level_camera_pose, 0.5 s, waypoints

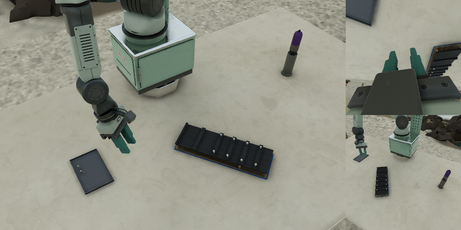R -145 793 641, 33 94 -12, 35 -1 94, 30. Camera 898, -1 72 69, 100 1 0
R464698410533594488535499594030

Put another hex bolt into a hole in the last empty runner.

R423710408573563474533500594030
